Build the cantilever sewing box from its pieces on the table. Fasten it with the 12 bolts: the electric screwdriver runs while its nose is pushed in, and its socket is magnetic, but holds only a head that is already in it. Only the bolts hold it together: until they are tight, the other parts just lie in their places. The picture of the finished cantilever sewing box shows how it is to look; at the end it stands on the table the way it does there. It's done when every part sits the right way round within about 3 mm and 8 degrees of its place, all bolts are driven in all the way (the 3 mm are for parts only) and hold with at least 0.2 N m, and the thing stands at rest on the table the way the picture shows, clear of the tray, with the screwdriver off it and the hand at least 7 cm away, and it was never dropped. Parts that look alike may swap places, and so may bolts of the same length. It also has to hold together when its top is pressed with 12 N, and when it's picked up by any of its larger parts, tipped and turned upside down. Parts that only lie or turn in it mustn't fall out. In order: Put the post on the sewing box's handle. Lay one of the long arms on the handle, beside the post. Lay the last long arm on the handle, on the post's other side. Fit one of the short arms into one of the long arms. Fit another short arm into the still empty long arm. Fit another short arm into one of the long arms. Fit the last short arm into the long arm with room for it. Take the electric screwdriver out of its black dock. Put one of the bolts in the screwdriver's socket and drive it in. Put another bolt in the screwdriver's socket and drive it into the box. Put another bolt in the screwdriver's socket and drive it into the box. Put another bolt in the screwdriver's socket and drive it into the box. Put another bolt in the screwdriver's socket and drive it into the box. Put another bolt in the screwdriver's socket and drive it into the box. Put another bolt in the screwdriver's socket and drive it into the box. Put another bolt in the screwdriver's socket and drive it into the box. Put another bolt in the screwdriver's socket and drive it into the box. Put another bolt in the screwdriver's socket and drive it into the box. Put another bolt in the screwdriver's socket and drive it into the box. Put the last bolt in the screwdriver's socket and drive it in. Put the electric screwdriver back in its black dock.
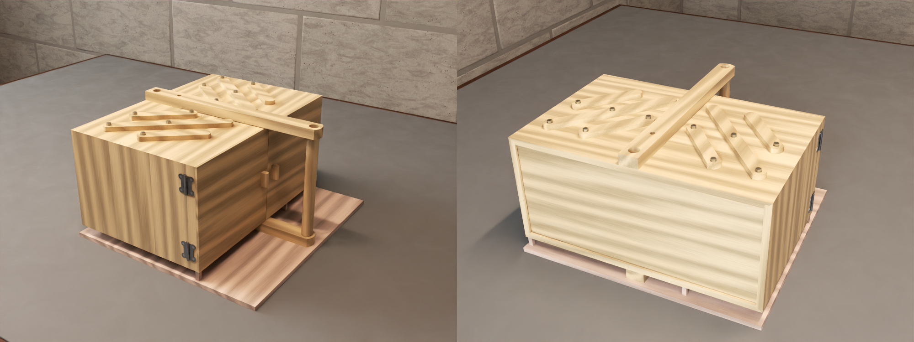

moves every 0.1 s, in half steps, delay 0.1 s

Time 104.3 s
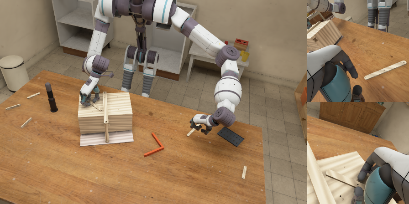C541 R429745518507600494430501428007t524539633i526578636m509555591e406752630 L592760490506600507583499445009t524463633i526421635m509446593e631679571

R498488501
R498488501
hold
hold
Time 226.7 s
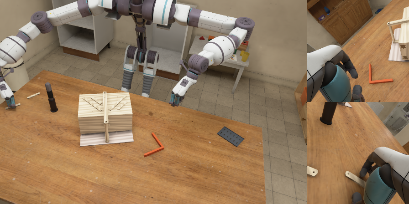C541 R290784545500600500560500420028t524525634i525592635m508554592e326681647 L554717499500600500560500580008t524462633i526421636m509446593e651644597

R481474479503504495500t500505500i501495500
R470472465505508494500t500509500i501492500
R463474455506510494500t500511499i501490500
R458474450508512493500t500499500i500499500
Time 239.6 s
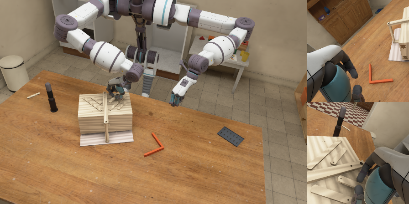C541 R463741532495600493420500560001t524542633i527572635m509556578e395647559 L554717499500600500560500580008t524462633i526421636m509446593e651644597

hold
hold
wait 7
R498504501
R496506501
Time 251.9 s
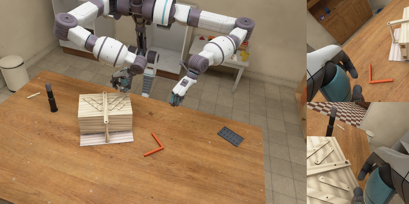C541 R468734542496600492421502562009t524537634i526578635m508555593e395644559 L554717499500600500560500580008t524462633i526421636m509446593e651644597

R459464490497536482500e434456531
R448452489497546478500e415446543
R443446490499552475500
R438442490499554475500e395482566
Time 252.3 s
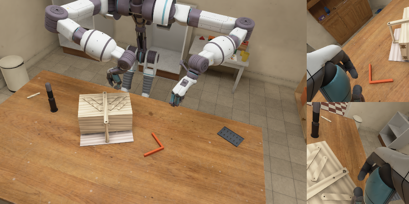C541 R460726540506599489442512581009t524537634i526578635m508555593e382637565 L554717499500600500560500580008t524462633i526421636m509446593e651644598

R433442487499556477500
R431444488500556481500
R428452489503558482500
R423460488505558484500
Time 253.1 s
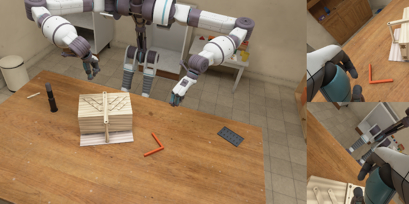C541 R431708535517597481523515596009t524537634i526578635m508555593e345637595 L554717499500600500560500580008t524462633i526421636m509446593e651643598

R409496497510558491500
R406496500510556493500
R403496503512556492500e452508584
R399498504512556492500
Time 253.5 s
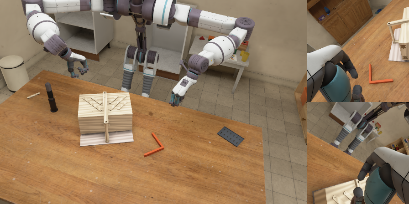C541 R411707534516597481561506579009t524537634i526578635m508555593e334640611 L554717499500600500560500580008t524462633i526421636m509446593e651643598

R395500507513556494500e463504583
R395502507513556496500
R395502507513554496500e473500575
R395510511512552498500
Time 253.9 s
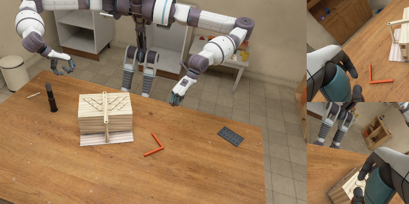C541 R390707536512598485587497549009t524537634i526578635m508555593e326641628 L554717499500600500560500580008t524462633i526421636m509446593e651643598

R396514515512550498500
R399524518512548498500e481508567
R403532519512548498500
R407540518512546498500
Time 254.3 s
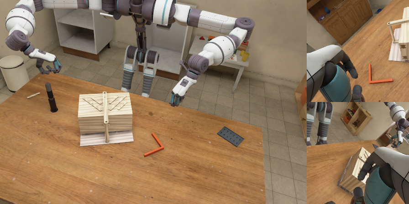C541 R368711539510599490599492514009t524537634i526578635m508555593e321642642 L554717499500600500560500580008t524462633i526421636m509446593e651644598

R412548519510542499500e492512549
R417560523509538501500
R421566522509536501500
R425574521509534501500
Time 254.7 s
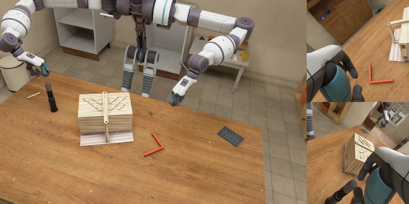C541 R350721543508600495598491484009t524537634i526578635m508555593e319645653 L554717499500600500560500580008t524462633i526421636m509446593e651643598

R426574518507532502500e497514524
R429574520507530502500
R432576523506530500500
R434578524506530500500
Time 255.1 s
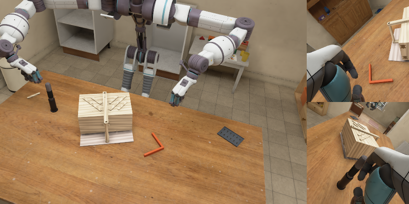C541 R335737548507600500592493462009t524537634i526578635m508555593e319649658 L554717499500600500560500580008t524462633i526421636m509446593e651644597

R434580524507530502500
R434580522505530503500e500516508
R434580522505528503500
R434580524505528503500
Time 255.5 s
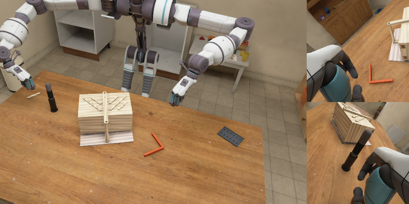C541 R321753553508600503582496443009t524537634i526578635m508555593e319653660 L554717499500600500560500580008t524462633i526421636m509446593e651644597

R436580524505526503500
R441572520503524503500
R453560517503520503500e503516491
R468544512503514503500
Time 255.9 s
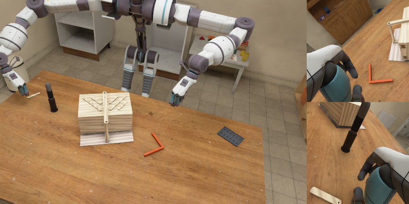C541 R308769557508600506570499429009t524537634i526578635m508555593e320659659 L554717499500600500560500580008t524462633i526421636m509446593e651644597

R481526506501508502500
R493514504501504502500
hold
hold
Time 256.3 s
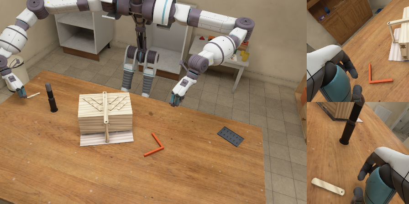C541 R305774559507600507566500425009t524537634i526578635m508555593e320661658 L554717499500600500560500580008t524462633i526421636m509446593e651644597

hold
hold
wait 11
R504504507
R509510516498502499500
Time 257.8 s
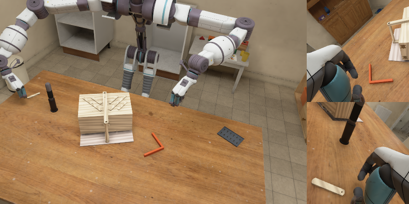C541 R305774559507600506566500425009t524537634i526578635m508555593e320660658 L554717499500600500560500580008t524462633i526421636m509446593e651644597

R518516530497504497500
R526522542494504495500
R529526546494504495500
R527528542
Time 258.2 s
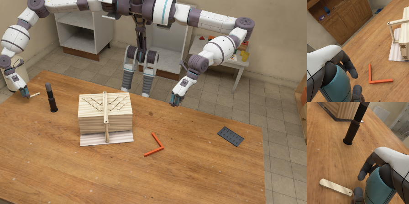C541 R308777564508600504564498424009t524537634i526578635m508555593e320661664 L554717499500600500560500580008t524462633i526421636m509446593e651643597

R519526528497502497500
R512526517
R505522509
R501516502
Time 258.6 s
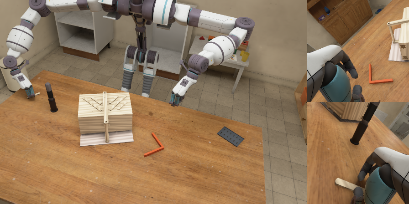C541 R313782571510599502563495423009t524537634i526578635m508555593e320662669 L554717499500600500560500580008t524462633i526421636m509446593e651643598

R500512500
R501508502
R500504500
hold
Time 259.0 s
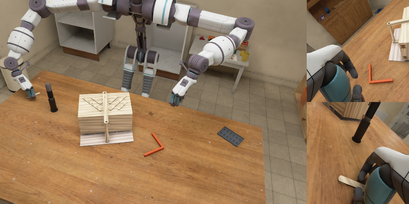C541 R313785571511599502563495423009t524537634i526578635m508555593e320663669 L554717499500600500560500580008t524462633i526421636m509446593e651644597

hold
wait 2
Rt500504500i500497500
R500498500t500506500i501495500
hold
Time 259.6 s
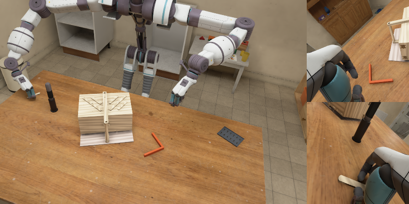C541 R313785571511599502563495423006t524539633i526577635m508555593e320663669 L554717499500600500560500580008t524462633i526421636m509446593e651644597

Ri501495500
Rt500502500i500497500
Rt500498499i500499499
Rt500500498i500498498m500500499
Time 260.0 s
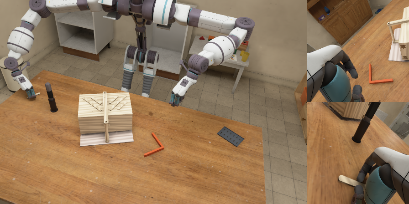C541 R313785571511599502563495423001t524543634i527573636m508555593e320663669 L554717499500600500560500580008t524462633i526421636m509446593e651644597

Rt500503498i500496498m500499496
Rt500504498i500496498
R500496500m500500496
R500490500t501505498i501495498m500500496
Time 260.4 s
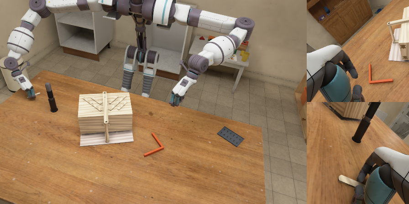C541 R313785571511599502563495423001t524542633i527572635m508554589e320663669 L554717499500600500560500580008t524462633i526421636m509446593e651644597

R500482500m500500496
R502474499m500500496
R500462500t501506498m500500496
R500460500m500500496
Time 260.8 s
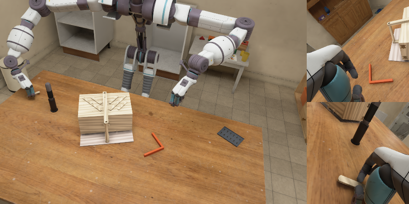C541 R313781571510599502563495423001t524542633i527572635m508554584e320662670 L554717499500600500560500580008t524462633i526421636m509446593e651644597

R500468500m500500496
R500482500i501494497m500501497
hold
R500498500m500502499
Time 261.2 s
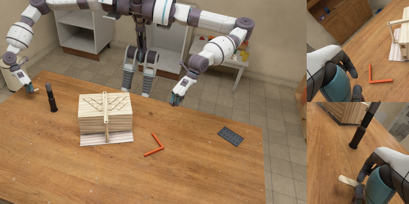C541 R313775571510599502563495423001t524542633i527572635m508555580e319659673 L554717499500600500560500580008t524462633i526421636m509446593e651643597

hold
hold
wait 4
R502496499500502500500
R506486498500504500500
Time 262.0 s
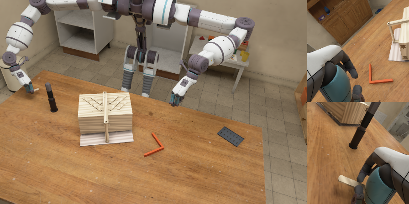C541 R313775571511599502563495423002t524542633i527572635m508556579e319659674 L554717499500600500560500580008t524462633i526421636m509446593e651644597

R511470495500506500500
R516450491500510500500
R523430487500514500500
R530412482500518500500
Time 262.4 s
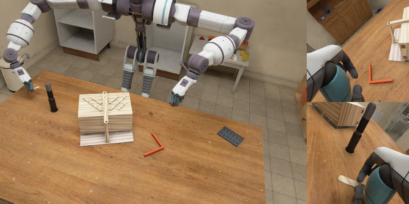C541 R315767570510599501558495419002t524542633i527572635m508556579e319656677 L554717499500600500560500580008t524462633i526421636m509446593e651644597

R539402478499520498500
R546400473499522498500
R552408472502522499500
R557418468502524499500
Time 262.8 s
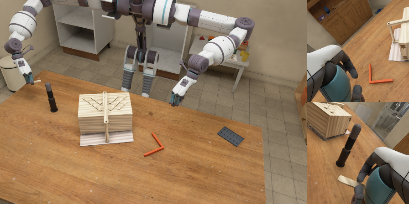C541 R324748565511599500546495411002t524542633i527572635m508556579e319650687 L554717499500600500560500580008t524462633i526421636m509446593e651643597

R560428465501524498500
R566436463499526498500
R574444461500528500500
R583452456500528500500
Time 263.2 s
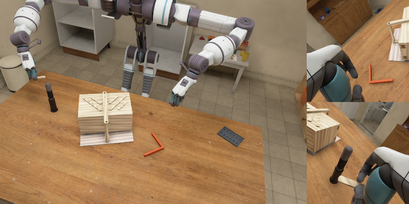C541 R337733558511599499529496404002t524542633i527572635m508556579e320648690 L554717499500600500560500580008t524462633i526421636m509446593e651644597

R587458450500528500500e494492466
R591474449502530499500
R598480445502532499500
R604486445500532500500
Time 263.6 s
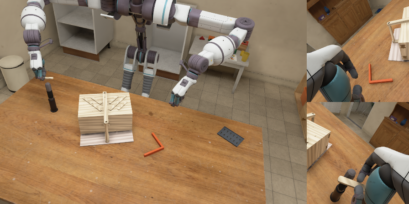C541 R355726548511599498509497400002t524542633i527572635m508556579e319647684 L554717499500600500560500580008t524462633i526421636m509446593e651644597

R597498449500530500500
R598502451500530500500e501506408
R596504452500530500500
R596502452500530500500
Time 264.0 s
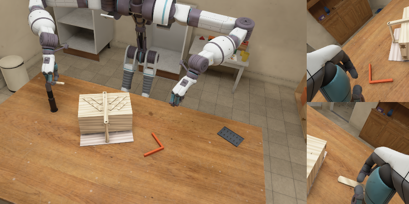C541 R375725537510599497488498401002t524542633i527572635m508556579e318648668 L554717499500600500560500580008t524462633i526421636m509446593e651644597

R594508452502530499500t500506498e516514382
R594508450500532500500
R593514448501534502500
R597520447502534501500e546526358
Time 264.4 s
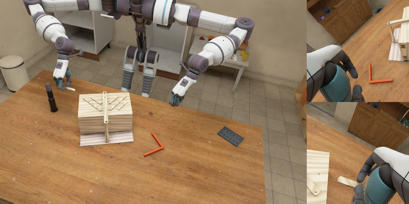C541 R394727527510599495466498406002t524542634i527572635m508556579e321650644 L554717499500600501560500580008t524462633i526421636m509446593e651644597

R599526447502534501500
R595530450502538501500t501506497e567532358
R589536456502538501500
R574536461502534501500
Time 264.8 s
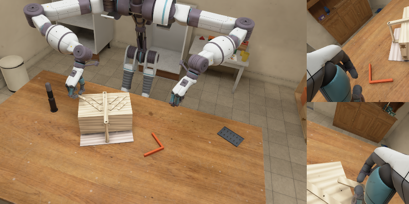C541 R413732517509599494443500418002t524542634i527572635m508556579e332657616 L554717499500600501560499580008t524462633i526421636m509446593e651644597

R554538473502526501500e561532419
R533536484500518500500
R515532495500510500500
R504524499
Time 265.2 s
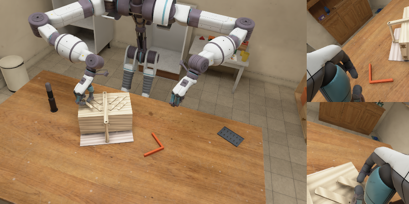C541 R423739511508599493430501429002t524542634i527572635m508556579e344663599 L554717499500600501560500580008t524462633i526421636m509446593e651644597

R500512500
R500506500i501495498
hold
hold
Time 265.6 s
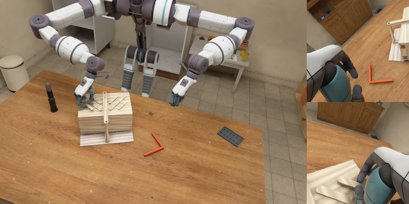C541 R424742511507600493429500429002t524542634i527572635m508556579e345666598 L554717499500600500560500580008t524462633i526421636m509446593e651644597

hold
hold
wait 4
Rt501505497
R500502500501502502500
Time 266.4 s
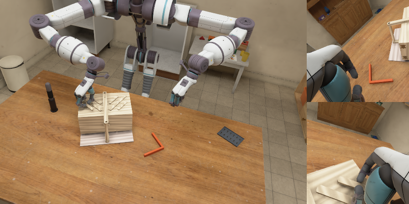C541 R424742511507600494430501429002t524542634i527572636m508556579e345666598 L554717499500600500560500580008t524462633i526421636m509446593e651644597

R499502498
R499506496500502500500
R497510497
R498512499
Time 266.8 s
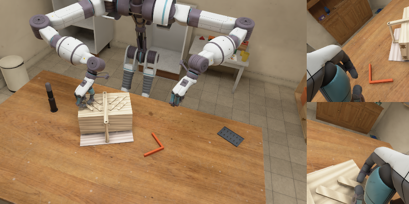C541 R423742511507600494429500430002t524542633i527572636m508556579e346666597 L554717499500600500560500580008t524462633i526421636m509446593e651644597

R499510498500502500500
hold
R501504498
hold
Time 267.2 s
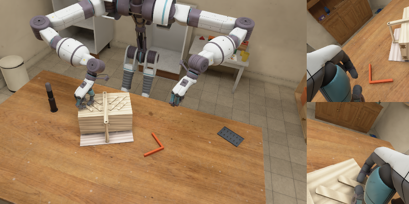C541 R423744511507600494428500431002t524542633i527572636m508556579e346667597 L554717499500600500560500580008t524462633i526421636m509446593e651644597

R500502500
R501502502
hold
R500502500
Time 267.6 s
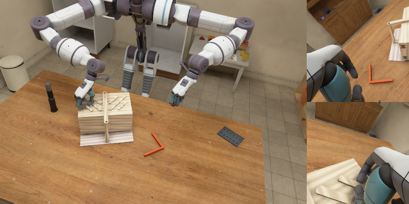C541 R423745510507600494428500431002t524542633i527572636m508556579e346668597 L554717499500600500560500580008t524462633i526421636m509446593e651644597

R499502498
R499502496
R497502497
Rt501506498e499492498
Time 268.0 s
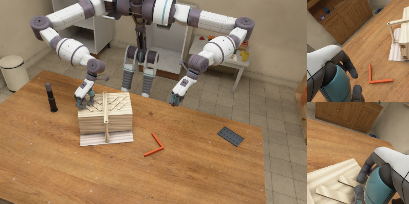C541 R423745510507600494428500431002t524542633i527571635m508556579e346668597 L554717499500600500560500580008t524462633i526421636m509446593e651644597

R500500500
Ri501495498
hold
hold
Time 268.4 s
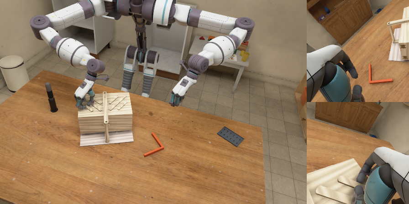C541 R423745510507600493428500431002t524542633i527571636m508556579e346667597 L554717499500600500560500580008t524462633i526421636m509446593e651644597

hold
hold
Ri500496498
R500502500t500505498
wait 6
Rt500503499i500498499
Rt500501500i500499500
Rt500499500i500501500
hold
Rt500498500i500502500
Rt500498500
Rt500495500i499504500
hold
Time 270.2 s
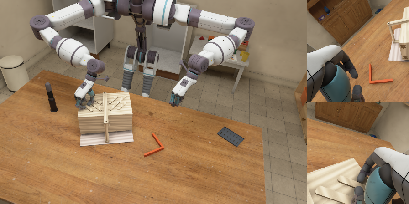C541 R423745510507600494428500431005t524540633i527573636m508556579e346667597 L554717499500600500560500580008t524462633i526421636m509446593e651644597

Rt500496500
Ri500501500
Rt500497501
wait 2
R500498500
R502496501
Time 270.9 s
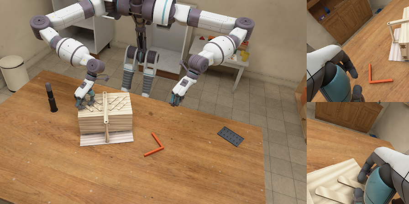C541 R423745510507600494428501431010t524536633i526576636m508556579e346667597 L554717499500600500560500580008t524462633i526421636m509446593e651644597

R502492499
R502490499t500502500i500502500m500499504
Rt500504500m500498508
Ri500501500m500498509
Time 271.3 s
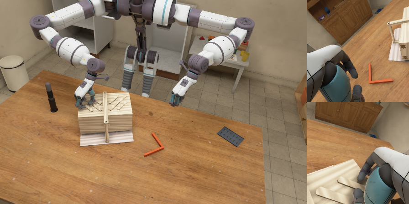C541 R423743510507600494428500431011t524535634i526577636m508556580e346666597 L554717499500600500560500580008t524462633i526421636m509446593e651644597

Rm500499509
Rm500500506
R498500501t500500499i499501499
R492492502
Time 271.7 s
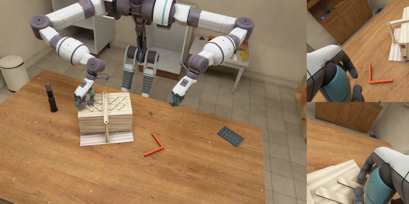C541 R423743510507600494428500431007t524538634i526578636m508554591e346666597 L554717499500600500560500580008t524462633i526421636m509446593e651644597

R487484504i500501500m500500501
R476476510
R467474514
R460472514e473476533
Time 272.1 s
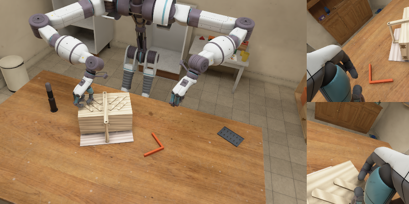C541 R421740511507600494428500431008t524538633i526579635m508554592e344665599 L554717499500600500560500580008t524462633i526421636m509446593e651644598

R460476512
R467482510
R480492510
R491494505
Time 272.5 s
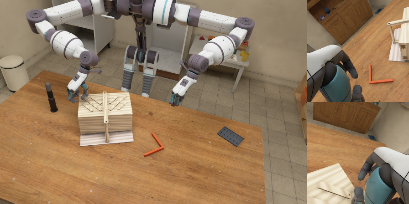C541 R413736514507600493428500431008t524538633i526579636m508554593e339661606 L554717499500600500560500580008t524462633i526421636m509446593e651643597

hold
hold
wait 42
R500498500
R498494501
